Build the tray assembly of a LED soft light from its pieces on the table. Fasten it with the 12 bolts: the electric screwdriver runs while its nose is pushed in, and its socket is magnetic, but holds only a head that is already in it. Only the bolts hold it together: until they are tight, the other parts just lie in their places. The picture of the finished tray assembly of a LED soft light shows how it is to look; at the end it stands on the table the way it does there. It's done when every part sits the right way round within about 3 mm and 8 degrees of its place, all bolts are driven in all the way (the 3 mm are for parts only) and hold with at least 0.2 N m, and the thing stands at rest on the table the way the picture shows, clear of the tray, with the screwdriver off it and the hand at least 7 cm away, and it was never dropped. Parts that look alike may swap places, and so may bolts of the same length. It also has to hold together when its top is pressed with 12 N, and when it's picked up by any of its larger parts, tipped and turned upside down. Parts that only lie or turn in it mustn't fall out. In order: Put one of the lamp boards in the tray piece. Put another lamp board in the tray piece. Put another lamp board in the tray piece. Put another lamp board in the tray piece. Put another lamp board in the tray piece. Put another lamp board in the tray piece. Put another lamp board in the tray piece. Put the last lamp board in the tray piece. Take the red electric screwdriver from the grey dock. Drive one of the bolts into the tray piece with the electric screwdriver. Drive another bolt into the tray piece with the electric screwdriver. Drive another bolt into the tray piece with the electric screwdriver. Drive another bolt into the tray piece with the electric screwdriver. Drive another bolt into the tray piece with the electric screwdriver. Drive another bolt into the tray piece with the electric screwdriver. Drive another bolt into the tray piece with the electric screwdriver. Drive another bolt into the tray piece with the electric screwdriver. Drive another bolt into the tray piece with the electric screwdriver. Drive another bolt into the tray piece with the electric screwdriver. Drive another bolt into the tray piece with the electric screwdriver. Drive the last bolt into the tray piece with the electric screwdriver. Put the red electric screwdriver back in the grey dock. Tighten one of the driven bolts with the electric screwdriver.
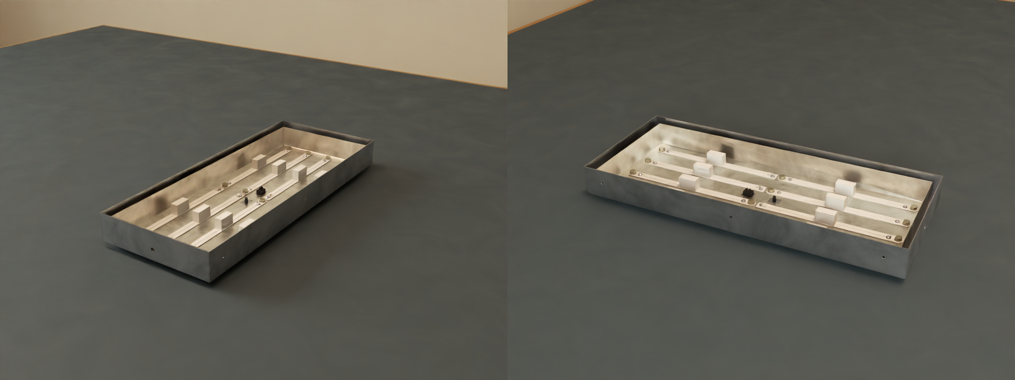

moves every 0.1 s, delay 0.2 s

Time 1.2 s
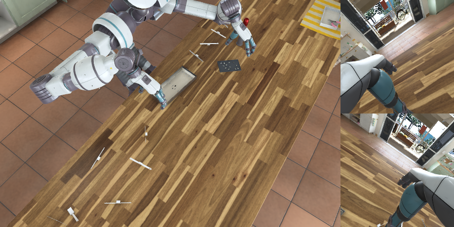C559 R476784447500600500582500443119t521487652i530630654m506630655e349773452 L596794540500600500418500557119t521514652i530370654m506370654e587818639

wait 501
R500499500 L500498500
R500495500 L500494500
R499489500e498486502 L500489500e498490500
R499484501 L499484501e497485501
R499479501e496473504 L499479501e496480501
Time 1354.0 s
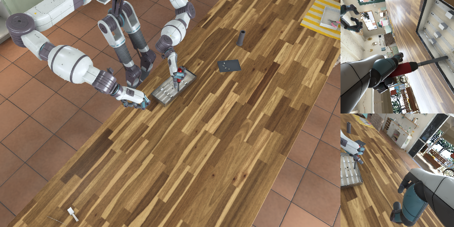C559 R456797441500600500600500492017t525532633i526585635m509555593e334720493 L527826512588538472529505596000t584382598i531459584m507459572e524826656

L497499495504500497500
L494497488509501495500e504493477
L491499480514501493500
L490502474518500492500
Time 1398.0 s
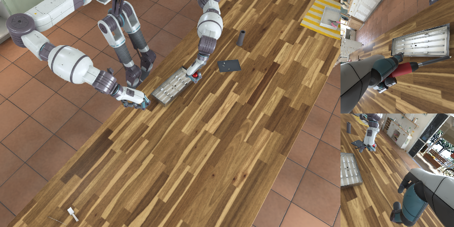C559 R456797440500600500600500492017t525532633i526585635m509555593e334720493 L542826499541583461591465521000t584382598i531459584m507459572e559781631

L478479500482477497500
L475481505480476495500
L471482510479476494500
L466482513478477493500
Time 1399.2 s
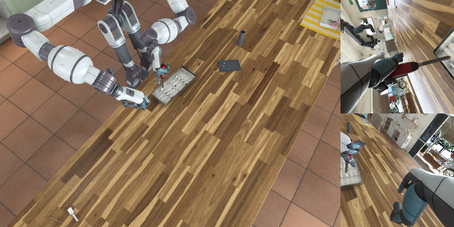C559 R456797440500600500600500492017t525532633i526585635m509555593e334720493 L501809504587540469532502595000t584383598i531459584m507459572e523820635

L485523495
L495523499
L500517501500500500500
L500510501
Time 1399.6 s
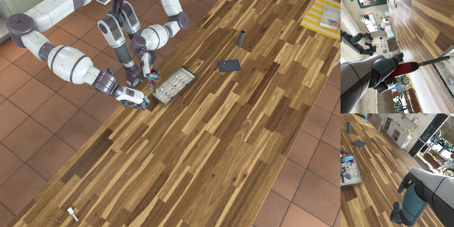C559 R456798440500600500600500492017t525532633i526585635m509555593e334720493 L490817501589536471529505596000t584383598i531459584m507459572e511825631

hold
hold
hold
hold
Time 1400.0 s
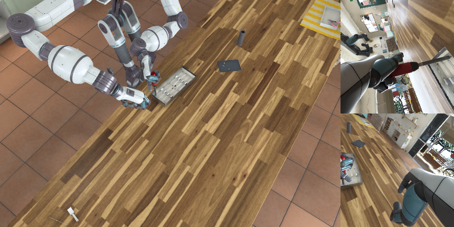C559 R456798440500600500600500492017t525532633i526585635m509555593e334720493 L490820501589535471529505596000t585383598i531459584m507459572e510827633

L500500501500500502500
hold
hold
L500499500
hold
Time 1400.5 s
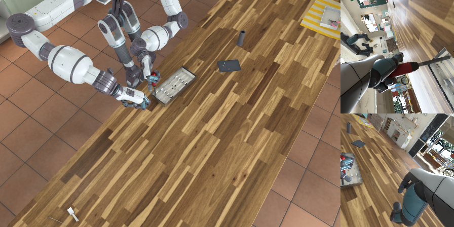C559 R456798440500600500600500492017t525532633i526585635m509555593e334720493 L490821501589536471529505596000t585383598i531459584m507459572e510827633

hold
hold
hold
hold
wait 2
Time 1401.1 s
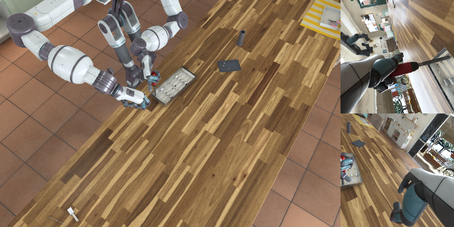C559 R456798440500600500600500492017t525532633i526585635m509555593e334720493 L490821501589536471529505596000t585383598i531459584m507459572e510827633

hold
hold
hold
hold
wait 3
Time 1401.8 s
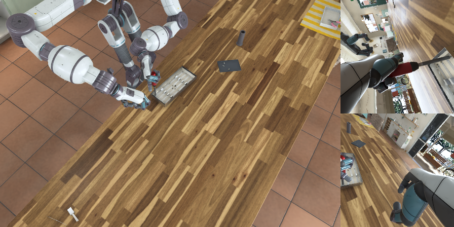C559 R456798440500600500600500492017t525532633i526585635m509555593e334720493 L490821501589536471529505596000t585383598i531459584m507459572e510827633

hold
hold
hold
hold
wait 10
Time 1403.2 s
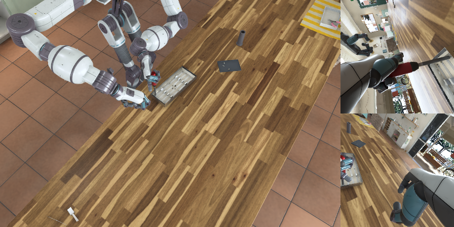C559 R456798440500600500600500492017t525532633i526585635m509555593e334720493 L490821501589536471529505596000t585383598i531459584m507459572e510827633

hold
hold
hold
hold
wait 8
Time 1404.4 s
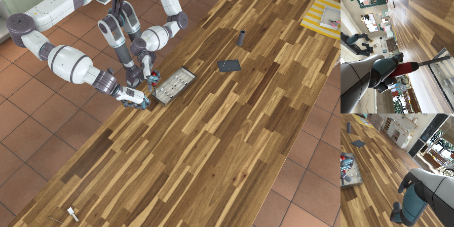C559 R456798440500600500600500492017t525532633i526585635m509555593e334720493 L490821501589536471529505596000t585383598i531459584m507459572e510827633

hold
hold
hold
hold
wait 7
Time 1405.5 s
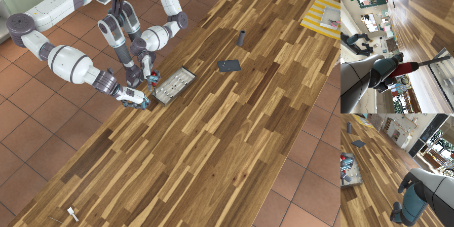C559 R456798440500600500600500492017t525532633i526585635m509555593e334720493 L490821501589536471529505596000t585383598i531459584m507459572e510827633

hold
hold
hold
hold
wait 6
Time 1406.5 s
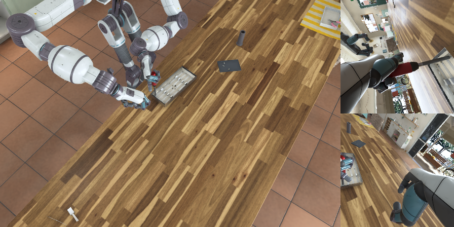C559 R456798440500600500600500492017t525532633i526585635m509555593e334720493 L490821501589536471529505596000t585383598i531459584m507459572e510827633

hold
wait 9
L499500500
L498500499
L498501499
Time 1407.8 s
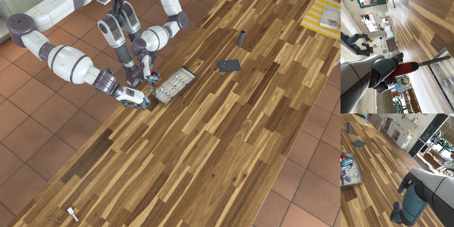C559 R456798440500600500600500492017t525532633i526585635m509555593e334720493 L490821501589536471529505596000t584383598i531459584m507459572e510827633

L498501499
L498502499e501498498
L498502499
L499502500
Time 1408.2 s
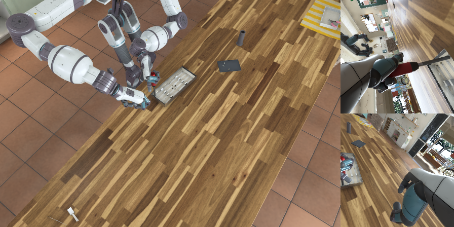C559 R456798440500600500600500492017t525532633i526585635m509555593e334720493 L489821501589536471529505596000t585383598i531459584m507459572e510827633

L499503500
L500502500
L500502500
L500502500
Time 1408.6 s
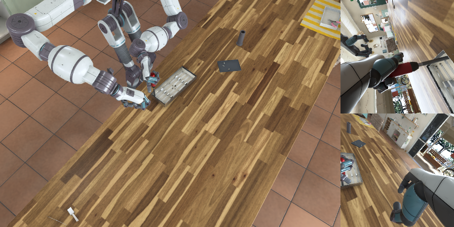C559 R456798440500600500600500492017t525532633i526585635m509555593e334720493 L489822501589536471529505596000t585383598i531459584m507459572e510826633

L500502500
hold
hold
hold
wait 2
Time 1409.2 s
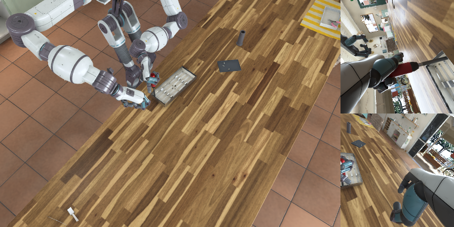C559 R456798440500600500600500492017t525532633i526585635m509555593e334720493 L489823501588537471529505596000t584383598i531459584m507459572e510827633

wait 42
L501500501
hold
hold
L500500500
hold
hold
hold
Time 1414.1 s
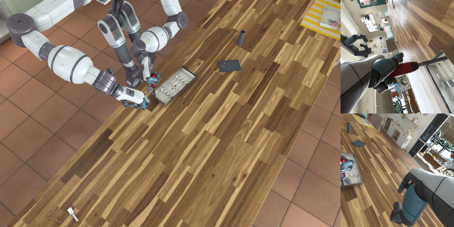C559 R456797440500600500600500492017t525532633i526585635m509555593e334720493 L489823501588537471529505596000t584383598i531459584m507459572e510827633

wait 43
L501501499
L501502499
hold
L501503500
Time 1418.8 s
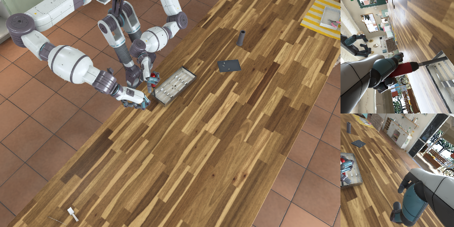C559 R456797440500600500600500492017t525532633i526585635m509555593e334720493 L489823501588537471529505596000t584383598i531459584m507459572e510827633

L501504499500500500500
L501505499
L501505500
hold
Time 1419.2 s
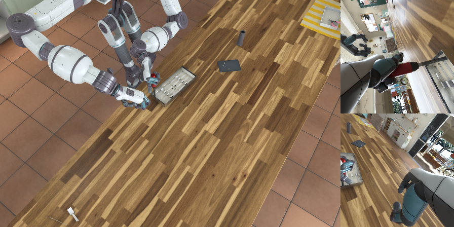C559 R456797441500600500600500492017t525532633i526585635m509555593e334720493 L489824501588538471529505596000t584383598i531459584m507459572e510827633

L500504500
hold
hold
hold
